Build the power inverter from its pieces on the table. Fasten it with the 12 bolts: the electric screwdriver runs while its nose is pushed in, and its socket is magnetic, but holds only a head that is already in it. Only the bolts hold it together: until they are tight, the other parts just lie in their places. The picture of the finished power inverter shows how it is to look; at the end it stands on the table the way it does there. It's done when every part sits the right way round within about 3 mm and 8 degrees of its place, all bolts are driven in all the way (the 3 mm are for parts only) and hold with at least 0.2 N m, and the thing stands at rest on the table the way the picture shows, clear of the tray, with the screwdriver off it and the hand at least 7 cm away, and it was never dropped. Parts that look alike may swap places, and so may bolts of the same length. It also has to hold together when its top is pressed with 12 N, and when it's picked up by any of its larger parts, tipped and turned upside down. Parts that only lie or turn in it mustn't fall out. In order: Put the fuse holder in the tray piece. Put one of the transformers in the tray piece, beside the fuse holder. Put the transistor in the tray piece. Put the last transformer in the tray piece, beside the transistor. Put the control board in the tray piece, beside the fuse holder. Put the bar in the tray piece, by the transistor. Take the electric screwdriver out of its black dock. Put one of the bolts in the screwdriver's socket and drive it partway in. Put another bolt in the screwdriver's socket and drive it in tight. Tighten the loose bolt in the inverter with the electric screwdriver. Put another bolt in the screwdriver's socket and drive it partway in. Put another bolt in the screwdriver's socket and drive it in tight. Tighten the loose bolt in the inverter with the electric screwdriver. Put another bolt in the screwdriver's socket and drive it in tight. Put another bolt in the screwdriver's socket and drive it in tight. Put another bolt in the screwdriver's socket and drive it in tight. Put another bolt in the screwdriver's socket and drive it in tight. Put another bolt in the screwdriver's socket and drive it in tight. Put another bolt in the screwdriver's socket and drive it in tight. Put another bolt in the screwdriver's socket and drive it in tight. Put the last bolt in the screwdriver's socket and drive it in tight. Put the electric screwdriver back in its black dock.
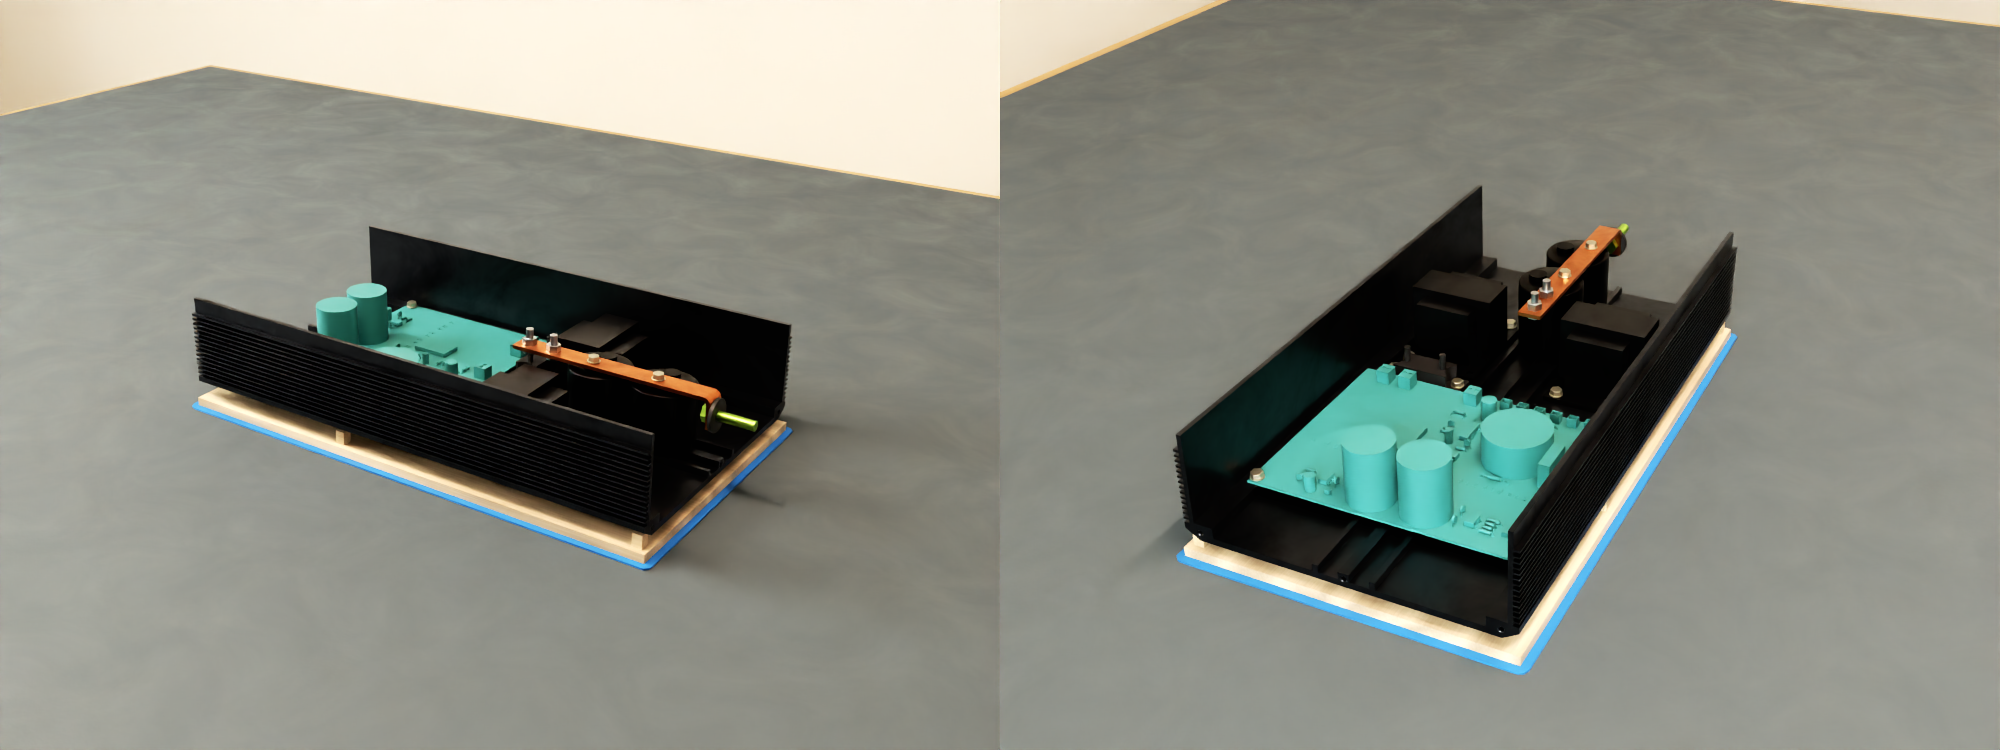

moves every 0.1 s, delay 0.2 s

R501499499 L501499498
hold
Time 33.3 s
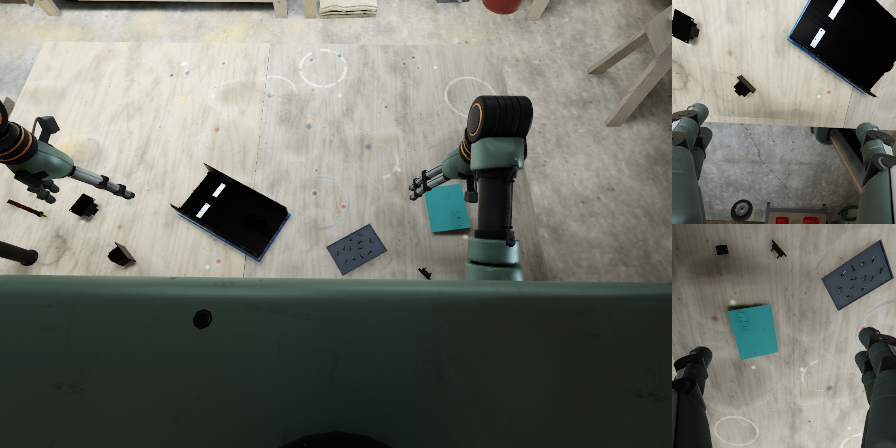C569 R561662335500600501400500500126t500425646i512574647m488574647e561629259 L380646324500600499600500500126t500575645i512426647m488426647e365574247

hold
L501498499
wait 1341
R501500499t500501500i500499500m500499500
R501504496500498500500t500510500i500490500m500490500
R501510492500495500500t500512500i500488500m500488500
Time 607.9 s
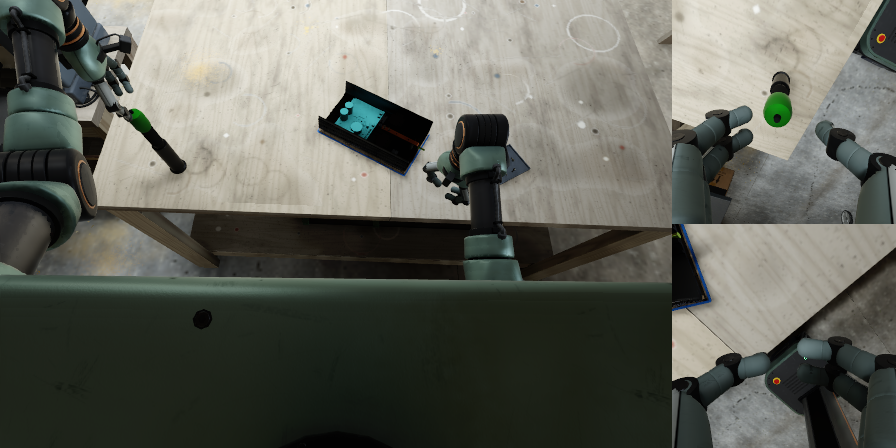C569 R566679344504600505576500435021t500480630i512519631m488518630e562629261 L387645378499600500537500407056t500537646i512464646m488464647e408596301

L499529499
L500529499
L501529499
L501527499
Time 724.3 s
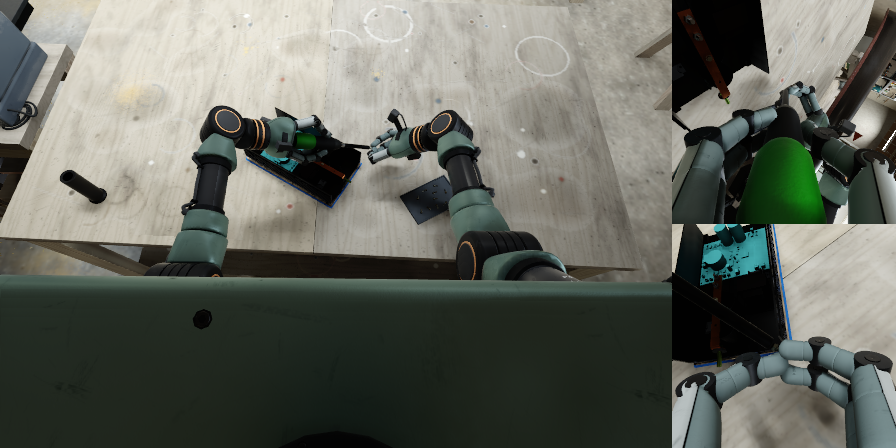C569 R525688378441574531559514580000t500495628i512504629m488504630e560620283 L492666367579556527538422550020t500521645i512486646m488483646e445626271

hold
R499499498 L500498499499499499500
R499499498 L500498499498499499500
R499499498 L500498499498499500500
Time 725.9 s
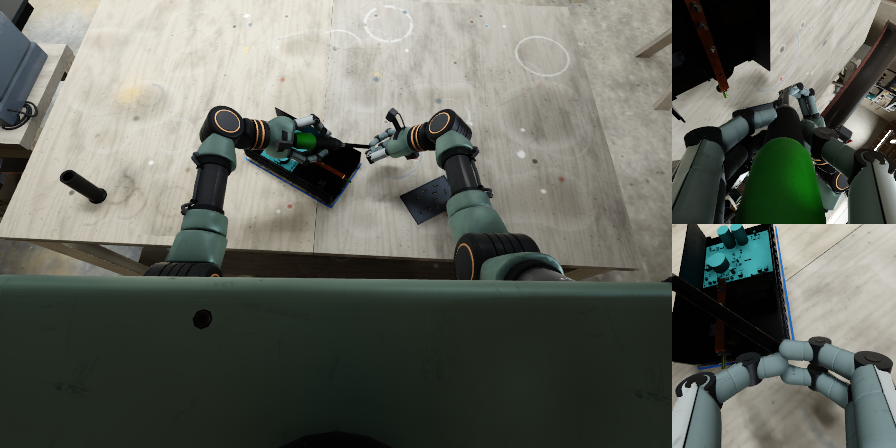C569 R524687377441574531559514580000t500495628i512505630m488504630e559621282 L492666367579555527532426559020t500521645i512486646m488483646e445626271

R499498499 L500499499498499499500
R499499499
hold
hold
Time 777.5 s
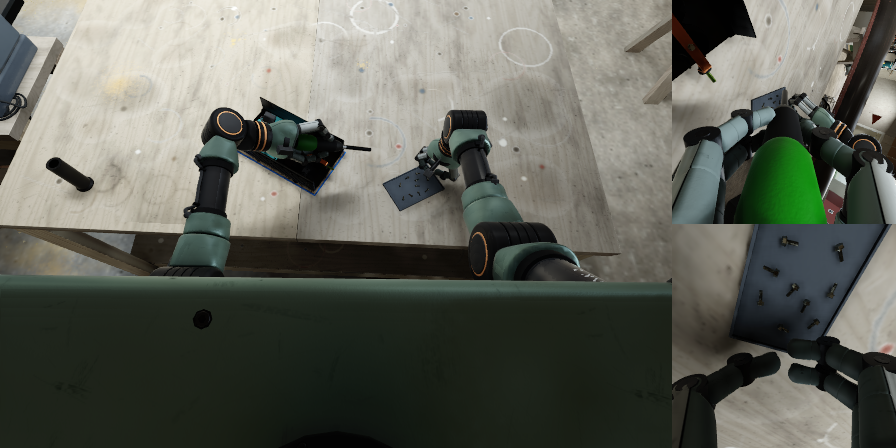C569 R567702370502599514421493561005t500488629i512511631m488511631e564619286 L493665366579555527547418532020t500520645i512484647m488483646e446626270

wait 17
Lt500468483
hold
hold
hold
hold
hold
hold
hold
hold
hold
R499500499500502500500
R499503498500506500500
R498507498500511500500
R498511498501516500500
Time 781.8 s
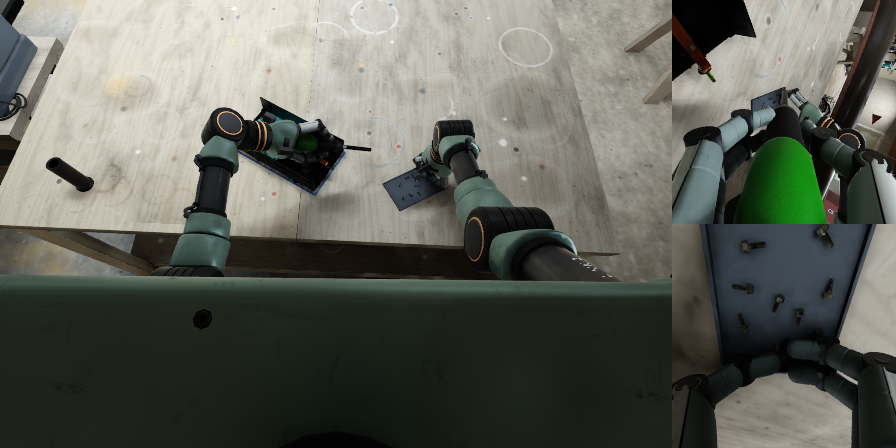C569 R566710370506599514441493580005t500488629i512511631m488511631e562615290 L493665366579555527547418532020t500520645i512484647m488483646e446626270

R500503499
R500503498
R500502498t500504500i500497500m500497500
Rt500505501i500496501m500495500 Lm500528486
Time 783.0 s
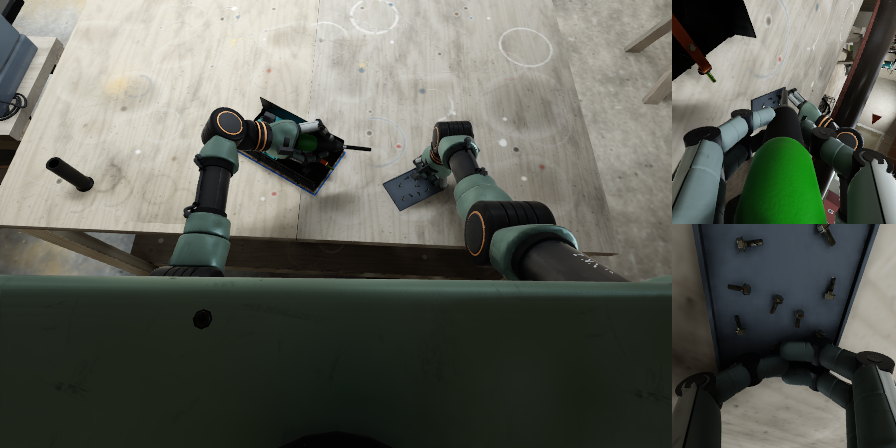C569 R567711370506599514441493580000t500495628i512505629m488505629e562614292 L493665366579555527547418532020t500520645i512484647m488483646e446626270

R500498497
R500495497
R500490499
R500483499
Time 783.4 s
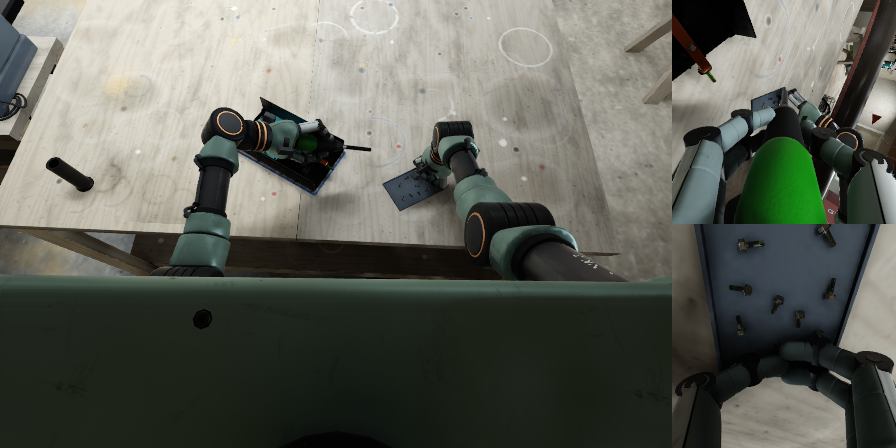C569 R566710370506599513441493580000t500495628i512505629m488504630e562615291 L493665366579556527547418532020t500520645i512484647m488483646e446626270

R500478498
R500477498
R500481498
R501489499
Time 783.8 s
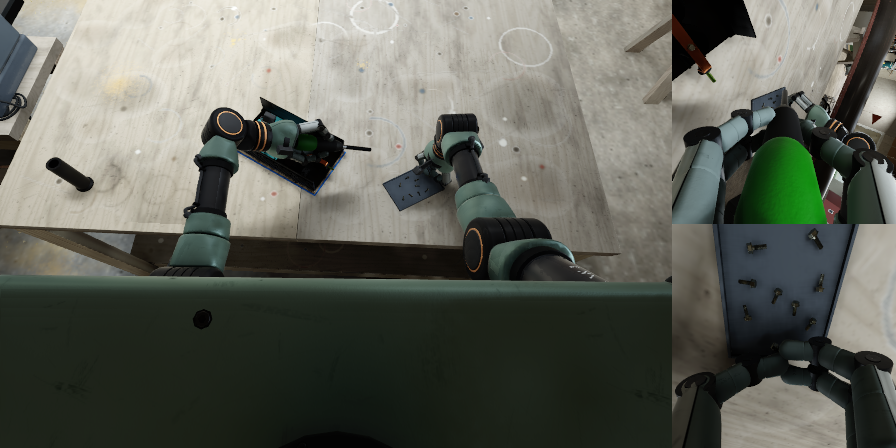C569 R566702370506599514441493580000t500495628i512505629m488504630e562618286 L493665366579555527547418532020t500520645i512484647m488483646e446626270

hold
R500499499
hold
hold
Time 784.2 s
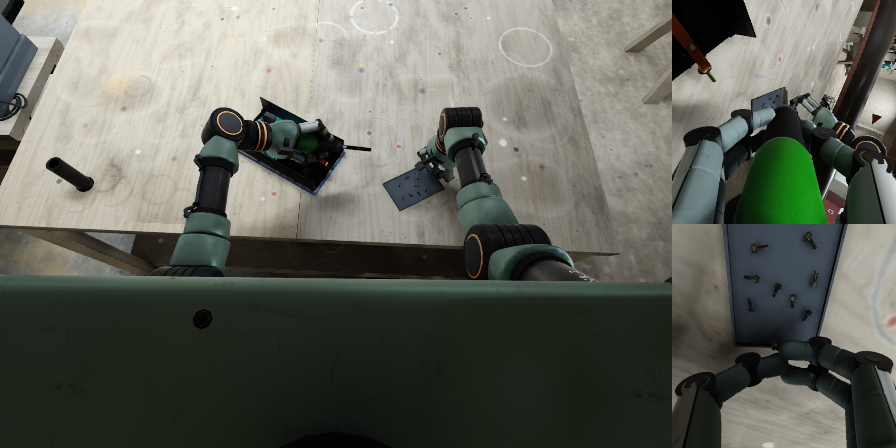C569 R567700370506599514441493580000t500495628i512505629m488504630e562619285 L493665366579556527547418532020t500520645i512484647m488483646e446626270

hold
hold
hold
hold
hold
hold
Lt500468484
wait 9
Rt500501500
hold
hold
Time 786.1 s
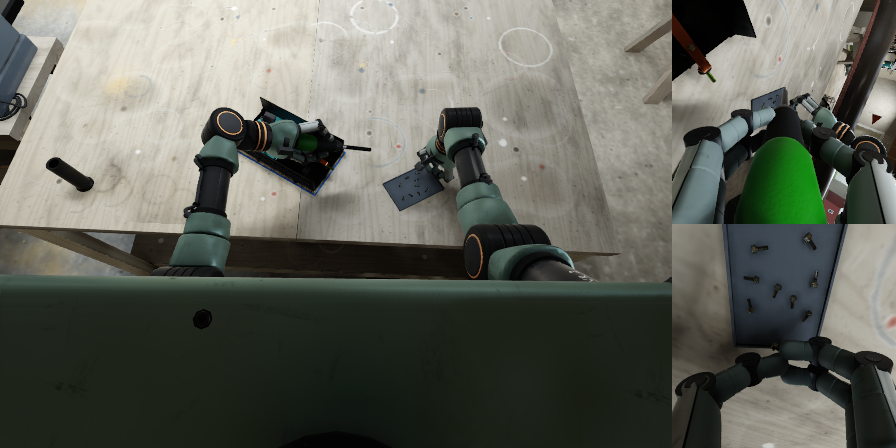C569 R567700370506599514441493580000t500495628i512505630m488504630e562619285 L493665366579555527547418532020t500520645i512484647m488483646e446626270

Ri500499499
hold
hold
hold
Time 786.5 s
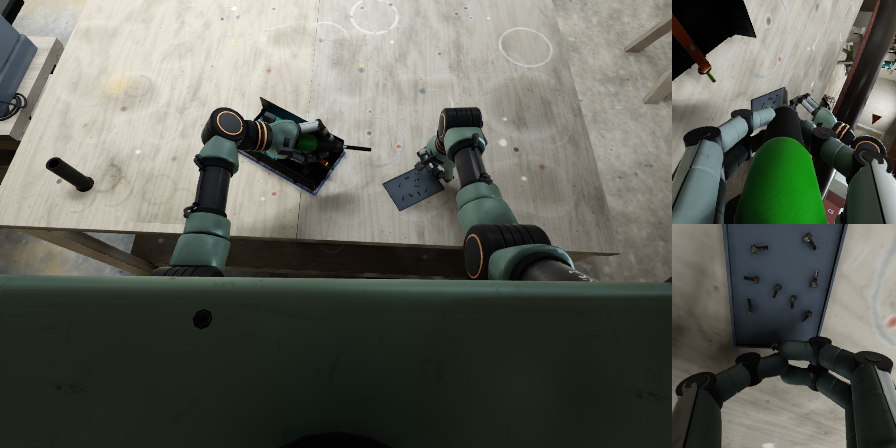C569 R567700370506599514441493580000t500495628i512505630m488504630e562619285 L493665366579555527547418532020t500520645i512484647m488483646e446626270

Rt500502499
hold
hold
hold
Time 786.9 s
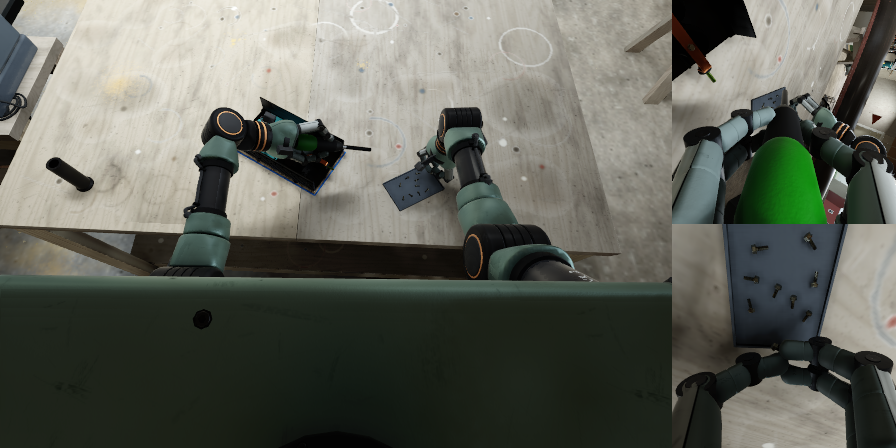C569 R567700370506599514441493580000t500495628i512505630m488504630e562619285 L493665366579555527547418532020t500520645i512484647m488483646e446626270

Ri500499500
hold
hold
hold
hold
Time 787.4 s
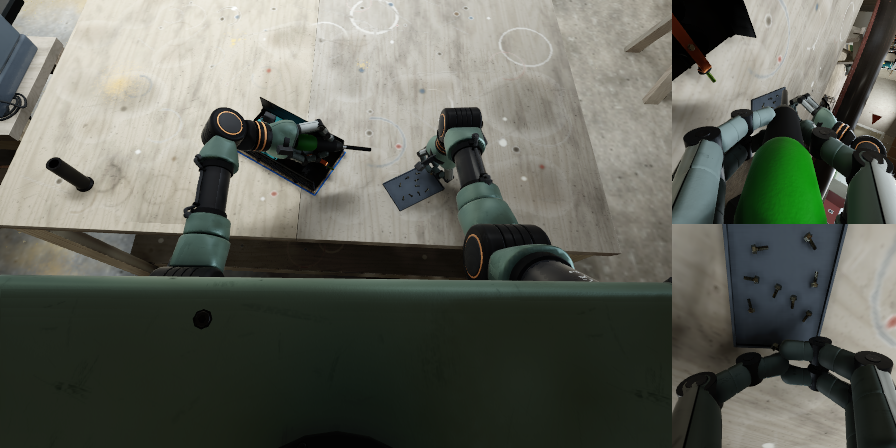C569 R567700370506599514441493580000t500495628i512505630m488504630e562619285 L493665366579555527547418532020t500520645i512484647m488483646e446626270

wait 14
R497498500500504503500
R492497501501508507500
R485495503501514513500
R479494504501521518500
R474493506500527522500
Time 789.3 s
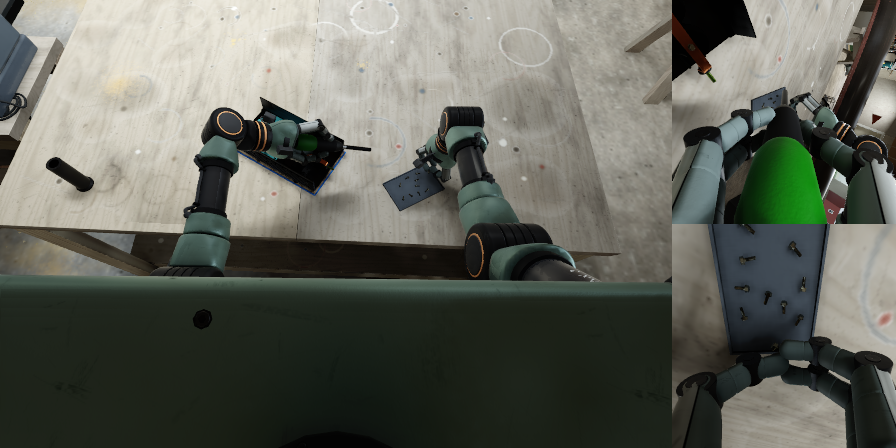C569 R563699371497599514452487587000t500495628i512505630m488504630e563619285 L493665366579555527547418532020t500520645i512484647m488483646e446626270

R470493506499530525500
R469493507497531526500
R470493507495530526500
R471493507494530526500
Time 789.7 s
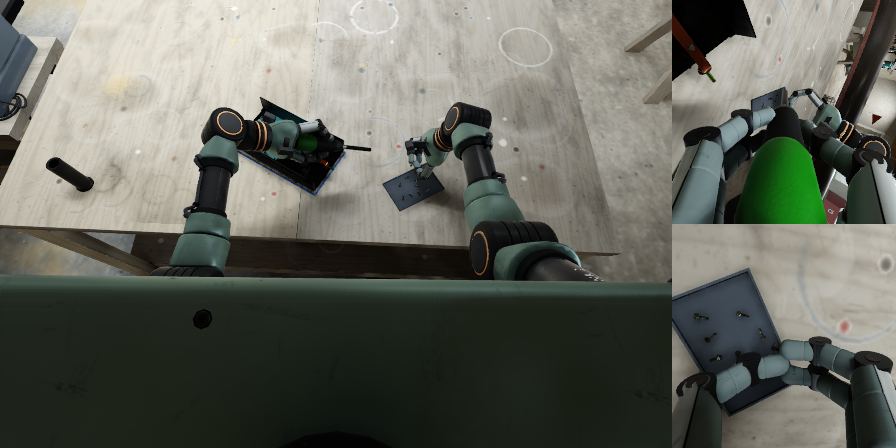C569 R550697374470594519499480598000t500495628i512505630m488504630e565618286 L493665366579555527547418532020t500520645i512484647m488483646e446626270

R472494505492530525500
R474494504492527523500
R477494504492523521500
R484496502494515515500
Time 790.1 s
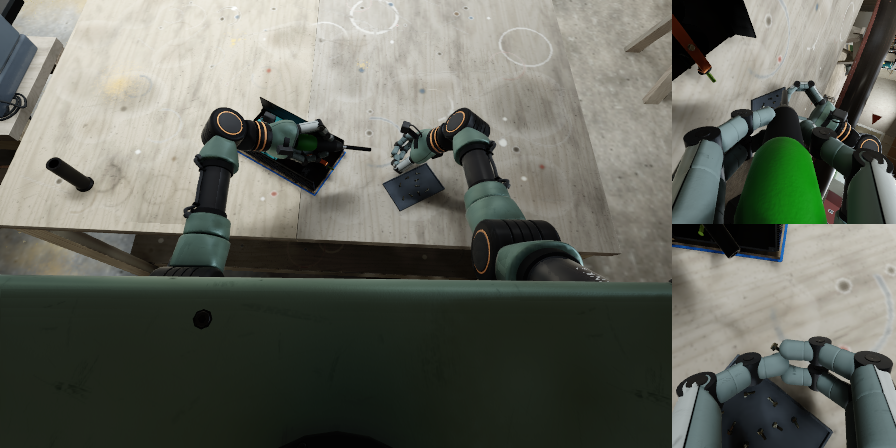C569 R537694377448581528546499589000t500495628i512505630m488504630e565618286 L493665366579556527547418532020t500520645i512484647m488483646e446626270

R491497502497509509500m500498499
R495498500499504504500
R498498499500501502500t500502499i500498499
Rm500497499
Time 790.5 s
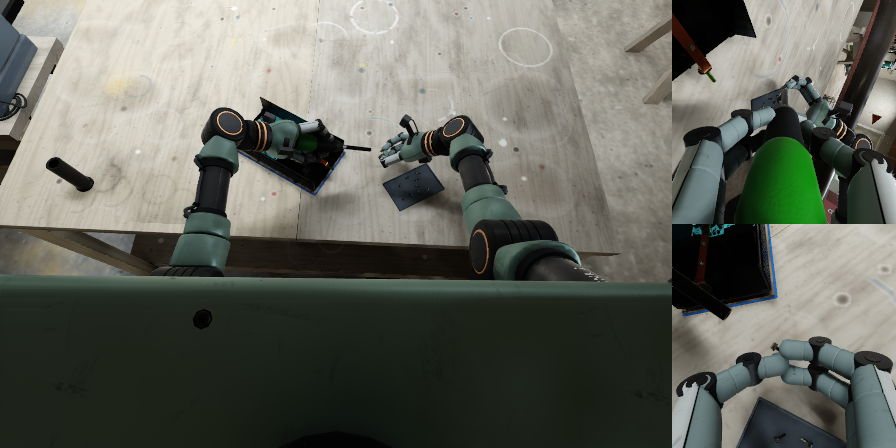C569 R532693379440574532559513580000t500495628i512505630m488504630e564618286 L493665366579556527547418532020t500520645i512484647m488483646e446626270

Rt500503498i500497499
Rt500504498
Ri500497498m500496498
Rt500505497i500496498
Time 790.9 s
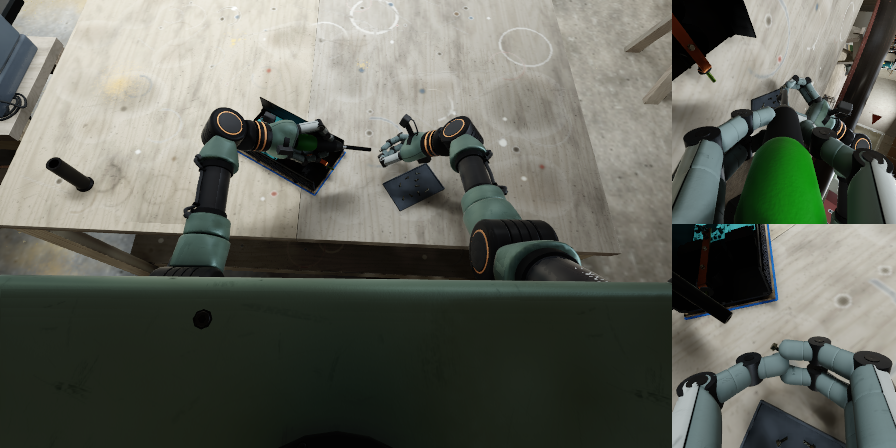C569 R532693379440573532559514580000t500495628i512504630m488504630e564618286 L493665366579555527547418532020t500520645i512484647m488483646e446626270

R500499498
Rt500505497m500496498
hold
hold
hold
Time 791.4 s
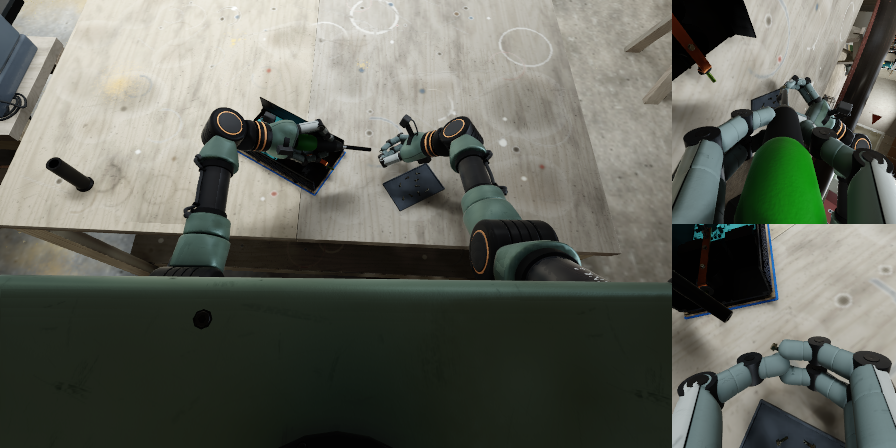C569 R532693379440573532558513580000t500496628i512504630m488503630e564618286 L493665366579555527547418532020t500520645i512484647m488483646e446626270

hold
hold
hold
hold
hold
hold
hold
hold
hold
hold
hold
hold
hold
hold
hold
hold
hold
hold
hold
hold
Lm500528485
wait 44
R499498498
R497496497 L500498499501501500500
R493494496500500501500 L500498499502501501500
R489491495500499502500 L499498498503501501500
R487489494500499502500 L499498498503502501500
R489490494500499502500 Lt500469485
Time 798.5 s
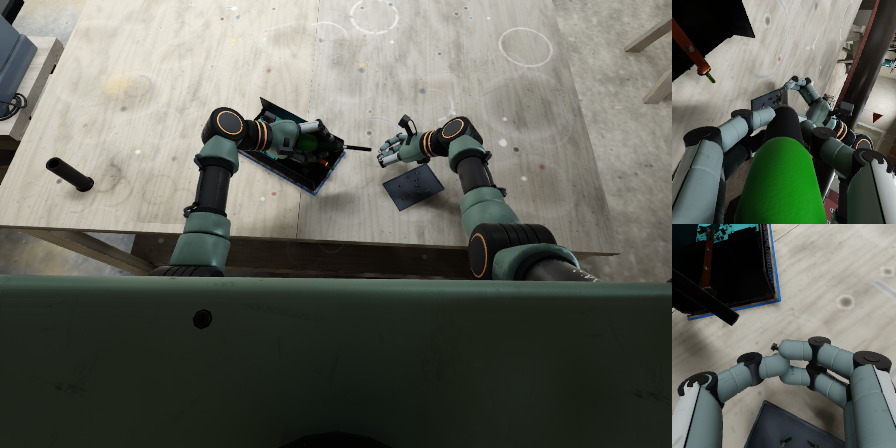C569 R530692378439573531558514580000t500496628i512504630m488503630e563619284 L493665366579556527548418530020t500520645i512484647m488483646e446626269

R491492496 L500498499501501500500
R494495497 L500498499
R498496498
R500497498
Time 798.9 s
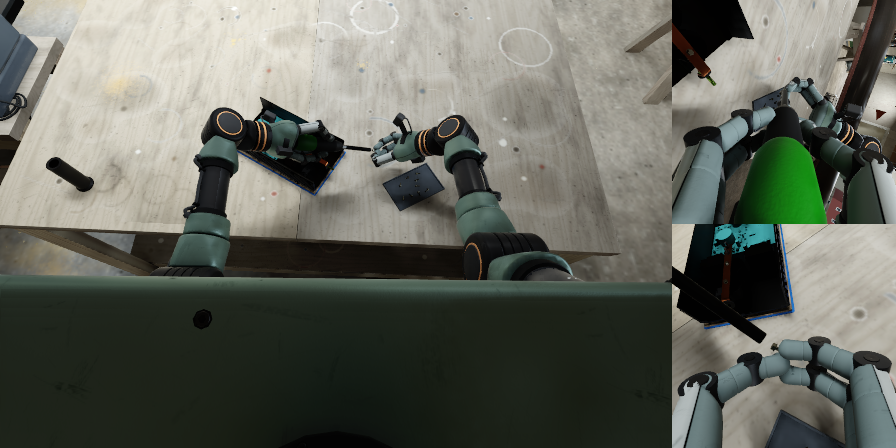C569 R526688376437571531557515581000t500496628i512504630m488503630e562621282 L493665366579555527549417527020t500521645i512484647m488483646e446626270

hold
hold
hold
hold
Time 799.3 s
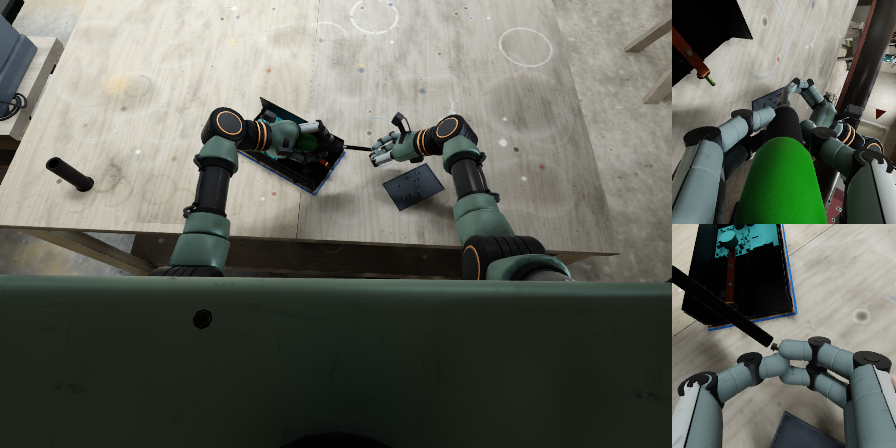C569 R526688376437571531557515581000t500496628i512504630m488503630e561621281 L493665366579555527549417527020t500521645i512484647m488483646e446626270

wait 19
R499497499
R499496499
R499497499
R498498498
L500498499501501501500
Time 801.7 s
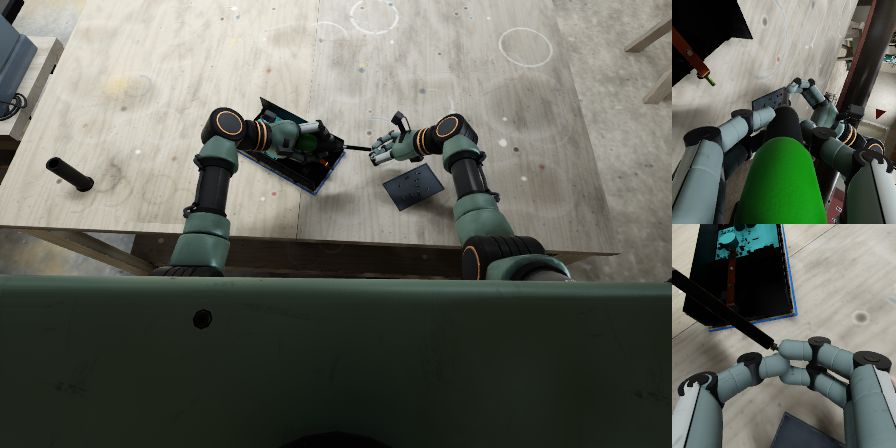C569 R525687376437571531557515581000t500496628i512504630m488503630e561621281 L493665366579555527549417527020t500521645i512484647m488483646e446626270

R498499498 L500498499502501501500
L501498499503501501500
hold
L500499499502501500500
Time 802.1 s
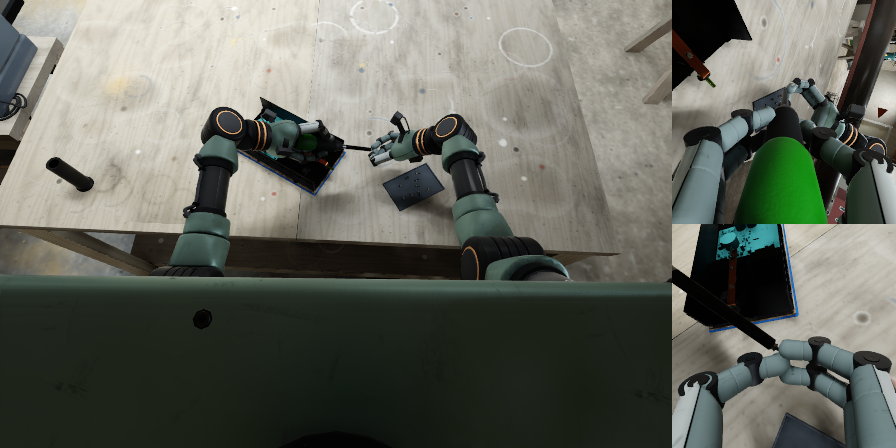C569 R525687376437571531557515581000t500496629i512504630m488503630e561621281 L493665366579556527550417524020t500521645i512484647m488483646e446626270

R499497499t500504497 L500499499502502501500
L500499499502502501500
R500497499
L500499499502501501500
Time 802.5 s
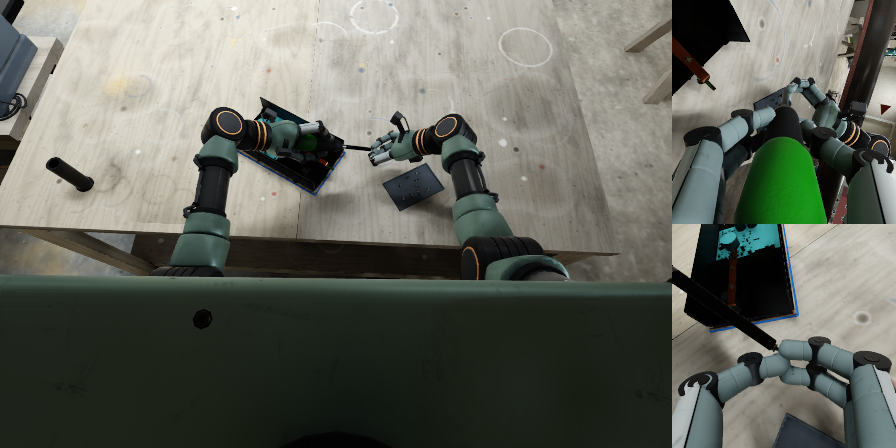C569 R525687376437571531557515581000t500496628i512504630m488503630e561621281 L493665366579555527552417521020t500521645i512484646m488483646e446626270

L501499499502501501500
R499497498 L501499499502501501500
Rt500504498 L500499499502501501500
L500499499502501501500
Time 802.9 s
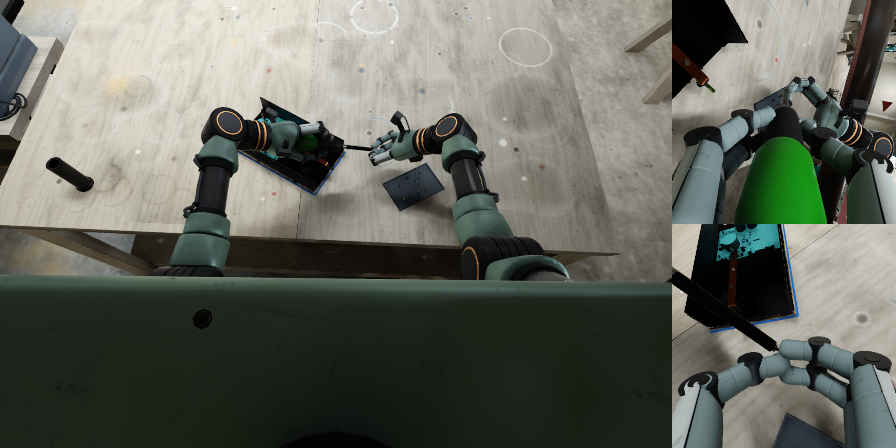C569 R525687376437571531557515581000t500496628i512504630m488503630e561621281 L493665366579555527552417518020t500521645i512484646m488483646e446626270

R498499499i500496498m500497498 L500499499502501501500
Rt500503498m500497499 L500499499502501501500
Ri500497498
hold
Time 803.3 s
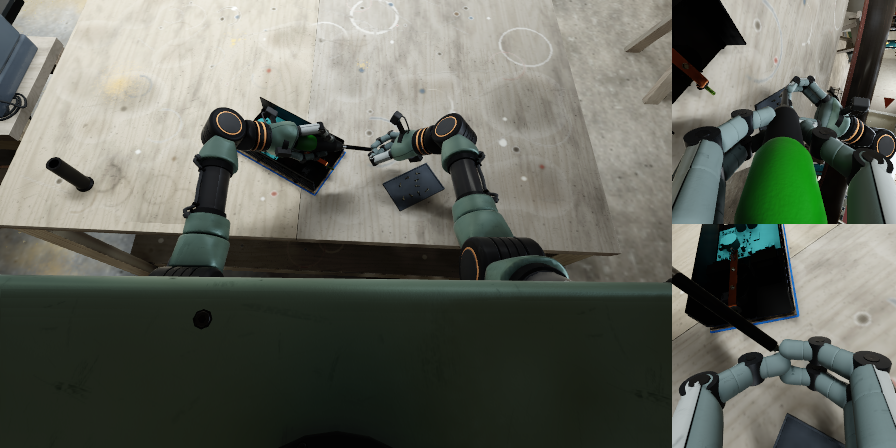C569 R525687376437571531557515581000t500496629i512505630m488503630e561621281 L493665366579555527553417514020t500521645i512484646m488483646e445626270

Rt500502498m500497498 L501498498
hold
hold
Rt500503498i500496498
